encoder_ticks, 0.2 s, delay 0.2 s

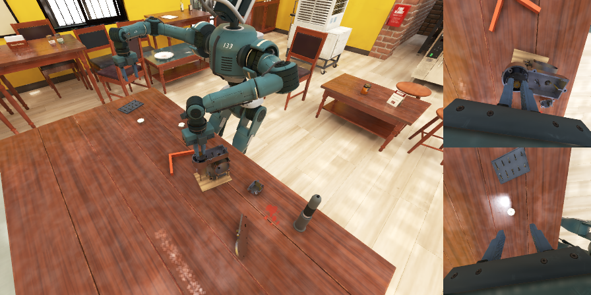R joints 106 62 -98 96 -82 95 116, 469 -341 277, 0 0 -100, -99 -14 0, 52. L joints 112 50 -124 92 -76 74 -69, 495 305 195, 0 0 -100, -97 25 0, 16. Torso joints 399. Base. Camera 806 777 766, -48 -53 -70, -74 67 1
3250,2748,934,3137,1116,3131,3369,52,3328,2622,637,3098,1183,2885,1262,16,399,0,0,2048

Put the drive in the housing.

3250,2749,934,3138,1116,3131,3369,52,3316,2617,634,3098,1175,2877,1268,0,399,0,0,2048
